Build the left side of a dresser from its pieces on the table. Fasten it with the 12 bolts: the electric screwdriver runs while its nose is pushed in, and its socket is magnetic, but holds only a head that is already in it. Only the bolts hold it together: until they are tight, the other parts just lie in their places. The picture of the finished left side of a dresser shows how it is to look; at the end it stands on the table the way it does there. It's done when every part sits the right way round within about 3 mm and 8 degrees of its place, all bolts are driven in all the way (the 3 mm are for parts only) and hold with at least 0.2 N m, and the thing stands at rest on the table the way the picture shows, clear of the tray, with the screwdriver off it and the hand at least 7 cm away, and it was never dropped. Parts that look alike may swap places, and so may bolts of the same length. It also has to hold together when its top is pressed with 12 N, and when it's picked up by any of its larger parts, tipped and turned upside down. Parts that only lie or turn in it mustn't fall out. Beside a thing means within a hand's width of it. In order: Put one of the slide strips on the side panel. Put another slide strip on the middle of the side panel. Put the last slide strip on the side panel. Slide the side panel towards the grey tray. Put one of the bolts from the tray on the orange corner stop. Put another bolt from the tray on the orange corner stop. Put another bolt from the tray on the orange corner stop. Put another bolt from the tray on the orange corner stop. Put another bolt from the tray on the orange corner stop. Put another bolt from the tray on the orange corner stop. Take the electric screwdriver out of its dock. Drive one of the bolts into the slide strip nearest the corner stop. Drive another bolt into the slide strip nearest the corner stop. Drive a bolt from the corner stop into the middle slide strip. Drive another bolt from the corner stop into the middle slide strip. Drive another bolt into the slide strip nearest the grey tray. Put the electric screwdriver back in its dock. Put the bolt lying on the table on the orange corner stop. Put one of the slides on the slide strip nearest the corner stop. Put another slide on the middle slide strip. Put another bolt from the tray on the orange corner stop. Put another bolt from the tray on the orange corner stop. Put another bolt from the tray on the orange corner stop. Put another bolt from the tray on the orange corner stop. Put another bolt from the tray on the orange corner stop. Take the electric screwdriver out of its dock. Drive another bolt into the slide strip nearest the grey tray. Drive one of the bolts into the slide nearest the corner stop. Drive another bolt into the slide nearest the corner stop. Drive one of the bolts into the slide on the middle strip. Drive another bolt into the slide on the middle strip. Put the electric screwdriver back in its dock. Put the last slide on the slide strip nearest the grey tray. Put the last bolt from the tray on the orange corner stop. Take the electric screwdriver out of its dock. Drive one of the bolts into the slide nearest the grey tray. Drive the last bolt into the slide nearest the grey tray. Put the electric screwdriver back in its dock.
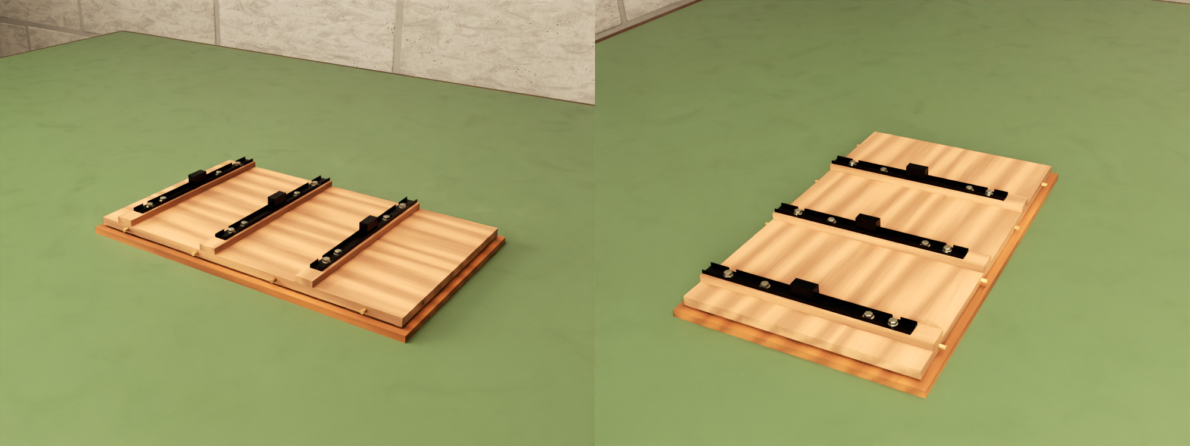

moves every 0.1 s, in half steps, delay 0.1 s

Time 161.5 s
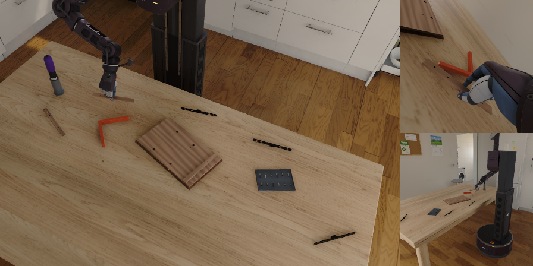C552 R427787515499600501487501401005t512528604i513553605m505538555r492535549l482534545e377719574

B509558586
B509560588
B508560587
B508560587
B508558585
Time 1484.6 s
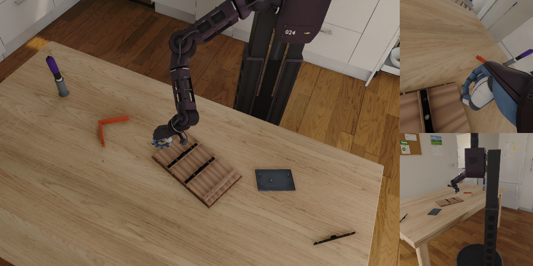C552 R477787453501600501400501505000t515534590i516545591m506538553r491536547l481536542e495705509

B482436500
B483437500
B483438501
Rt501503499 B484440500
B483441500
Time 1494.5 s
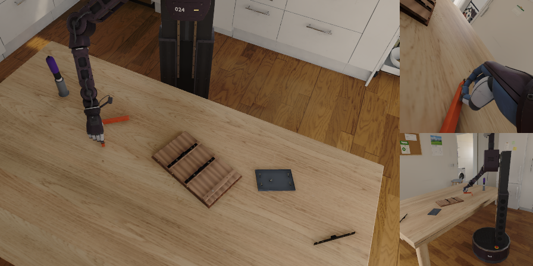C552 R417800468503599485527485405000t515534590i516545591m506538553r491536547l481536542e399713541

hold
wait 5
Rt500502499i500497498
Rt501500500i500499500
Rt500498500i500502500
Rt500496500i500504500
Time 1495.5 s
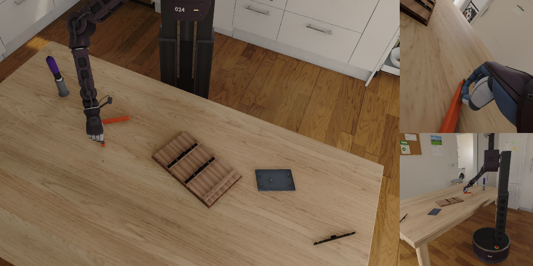C552 R417800468503599485527485405000t515534590i516545591m506538553r491536547l481536542e399713541

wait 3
Rt500498501
hold
Rt499497501
R502496500
R500486502t499497502
R496478502
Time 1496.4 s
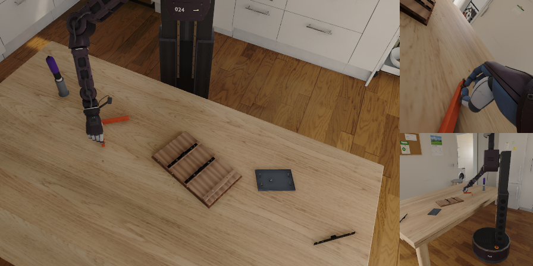C552 R417800468503599485527485405001t515530589i516549591m506538553r491536547l481536542e399713541

R490472501t501500500m500499504r500499503l500499503
R486474501t500501500m500498506
R484478501i499501501m500498506r500498506l500499503
R490486501m500500505l501498504
R494492500m500500504r500500503l501499503
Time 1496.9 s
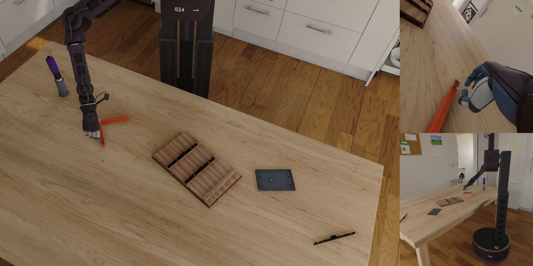C552 R414795468503599485527485405001t514529591i516549591m506536558r491535550l481535545e396708542

Rm500500502r500500502
Rm499500502l500500501
Rr500500502l500500501
Rl500500501
Rl500500501
hold
hold
Rl501500501
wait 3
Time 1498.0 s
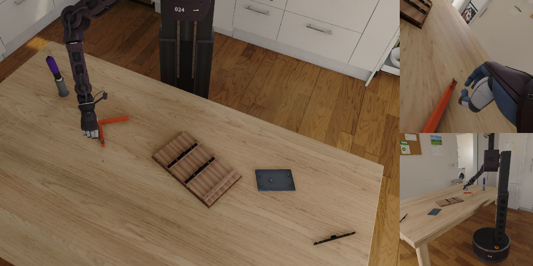C552 R413794468503599485527485405001t514529591i515550592m505536562r491534555l482533550e395707542

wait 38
R504492500
R504482500
R502474500
R502470500
R502470500
R502474498
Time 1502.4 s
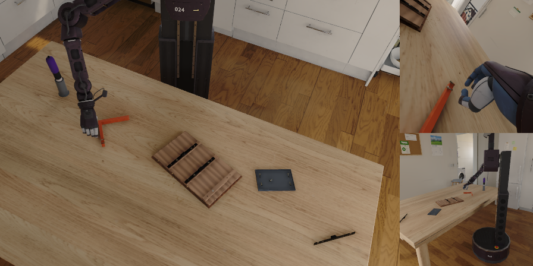C552 R414790468503599485527485405001t514529591i515550592m505536562r491534555l482533550e393703541

R502484500
R502492500
hold
hold
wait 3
B501502501
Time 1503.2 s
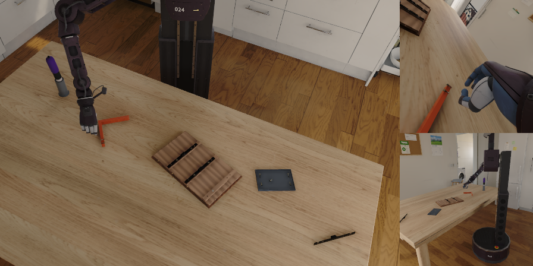C552 R414786468503599485527485405001t514529591i515550592m505536562r491534555l482533550e392699541

B504506503
B507513506
B511520510
B515528514
B520534517
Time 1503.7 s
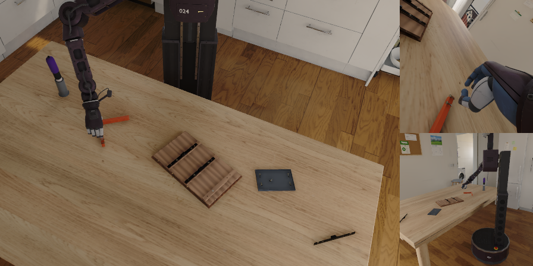C552 R422787463504599485529485406001t514529591i515550592m505536562r491534555l482533550e397699537

B523541520
B525546523
B528551525
B530555527
B532558528
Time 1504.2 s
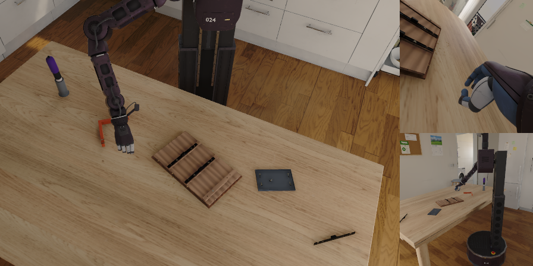C552 R455786445505599485537485408001t514529591i515550592m505536562r491534555l482533550e423699517

B533562530
B535565532
B535566533
B536565533
B535565532
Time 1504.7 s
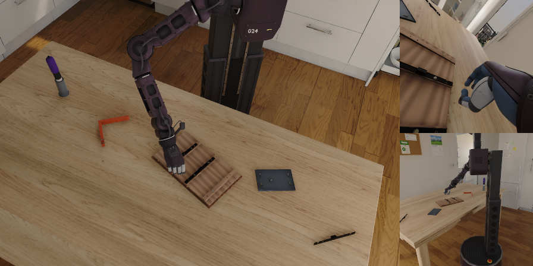C552 R504787424506599486547485413001t514529591i515550592m505536562r491534555l482533550e463699493

B535565531
B534563531
B533560530
B530556528
B528551525
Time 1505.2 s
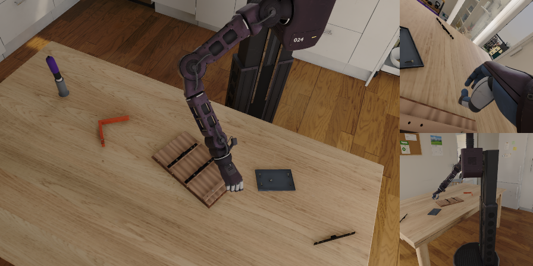C552 R550787410507599487555485418001t514529591i515550592m505536562r491534555l482533550e506699472

B526546523
R500498502 B523541520
B519535517
B515528514
B512521510
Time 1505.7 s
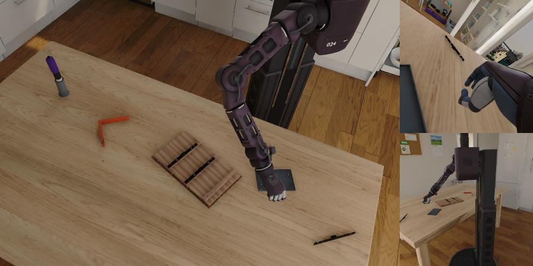C552 R589787402508599488562485423001t514529591i515550592m505536562r491534555l482533550e538699461

B508514507
B504507503
hold
hold
hold
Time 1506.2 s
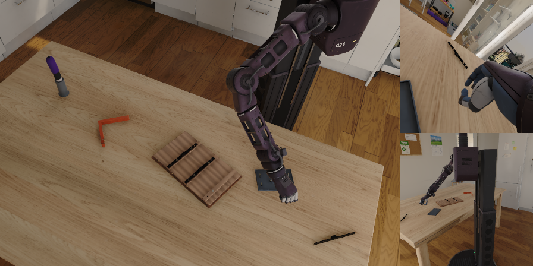C552 R596787401509599488563485424001t514529591i515550592m505536562r491534555l482533550e547699459

hold
hold
hold
hold
hold
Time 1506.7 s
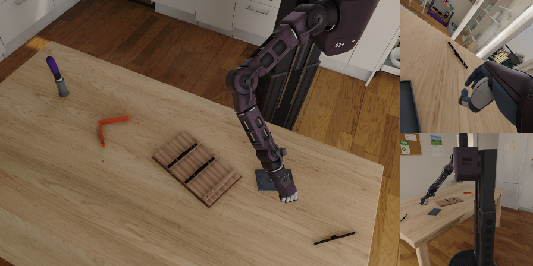C552 R596786401509599488563485424001t514529591i515550592m505536562r491534555l482533550e547699459

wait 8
R502498502
R497500516502498502500
R491504533504498504500
R484508557508496507500
R478510573510496507500
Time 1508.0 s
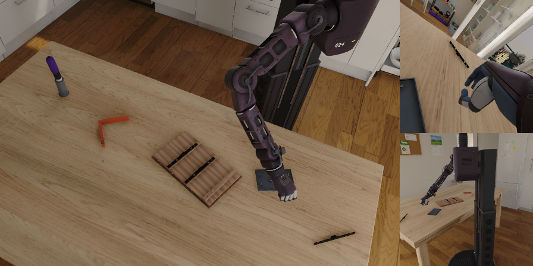C552 R595787403508599489564486424001t514529591i515550592m505536562r491534555l482533550e546698459

R476510582511494509500
R474512584511496509500
R476514576509496509500
R483518563509496509500
R489530539
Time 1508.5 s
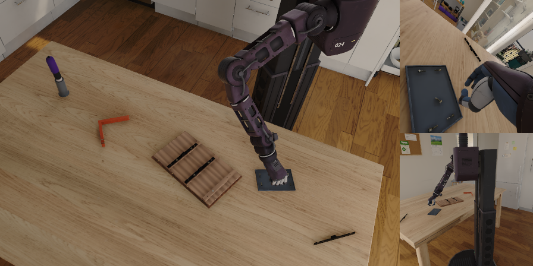C552 R589790422501600497567497426001t514529591i515550592m505536562r491534555l482533550e540694464

R497540516
R500540502
R500530498
R500518500
R502508502
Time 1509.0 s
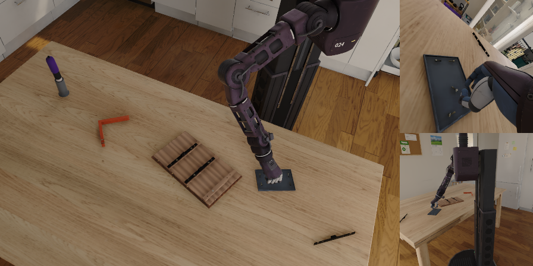C552 R588798427499600500568500427001t514529591i515550592m505536562r491534555l482533550e541699466

hold
hold
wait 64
R506506502500502500500
R510516507500506500500
R513522509500508500500
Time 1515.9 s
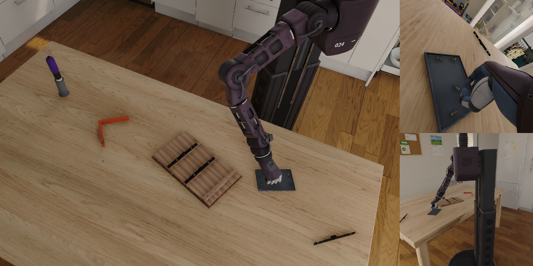C552 R588799427499600500568500427001t514529591i515550592m505536562r491534555l482533550e542701467

R514522507500506500500
R510518503500504500500
R504514500
R502508500
R502504500
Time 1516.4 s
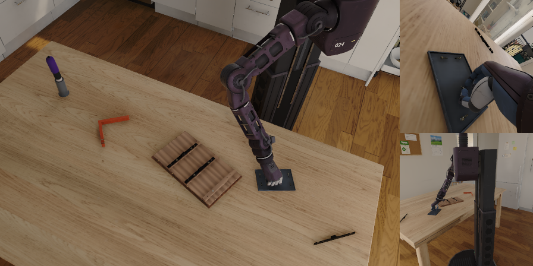C552 R590804428499600500565500424001t514529591i515550592m505536562r491534555l482533550e544705468

hold
hold
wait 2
Rt500502500i500498501
Rt500505500i500495501
hold
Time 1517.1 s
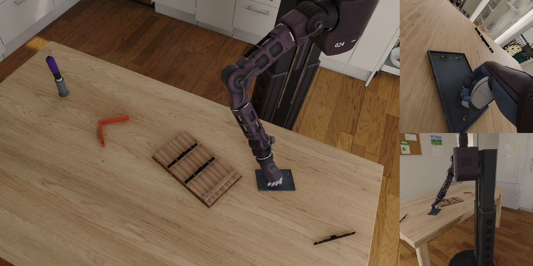C552 R590804428499600500565500424001t514530591i515549591m505536562r491534555l482533550e544706468

Rt500504500i500495500
Rt500504500i500496500
Rt500501499i500498499
Rt501503497i501497498m500500499r500500498l500500498
Rm500500497
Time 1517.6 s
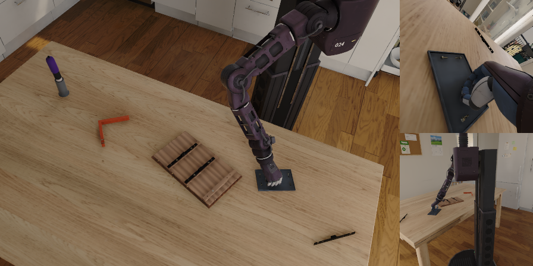C552 R590804428499600500565500424000t514534591i516545592m505536562r491534555l482533550e544706468

Rt501504498i501496498r500500498l500500498
Rm500500497r500500498l500500498
Rm500500498r500500498l500500498
Rm500500498r500500498
Rr500501498e497506508
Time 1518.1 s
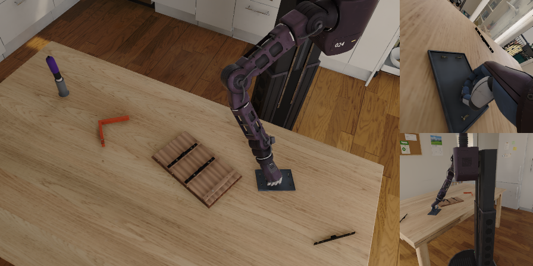C552 R590804428499600500565500424000t514534590i516545591m505536558r491534552l482533547e544706468

R502500500m500501499l500501499
R502496502
R502492500r500500499
R502488500i500496498m500500499
R502486500t501504498i501495498r500500499l500500499
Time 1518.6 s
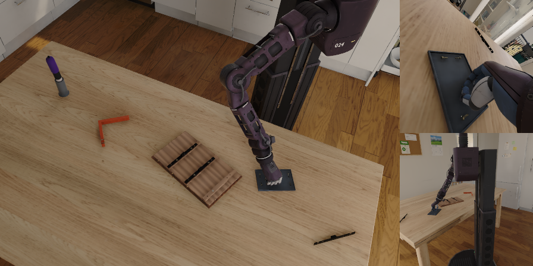C552 R590804428499600500565501424000t514534590i516545591m505537557r491535550l482534546e543706469

Rt501505497i501495497m500500498r500501498l500500498
R500494500m500500498
Rm500500498r500501498l500501498
R502498500m500501498
Rr500500499
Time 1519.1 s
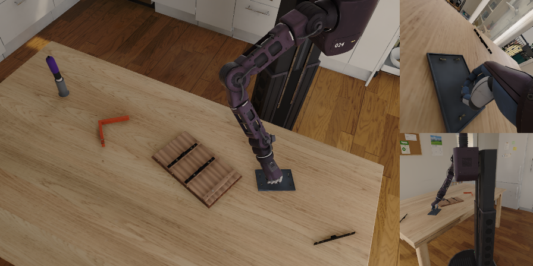C552 R590802428499600500565501424000t515534590i517544592m505538554r491536548l481535543e543704468

hold
Rt501505498
hold
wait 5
R502496500
R502484500
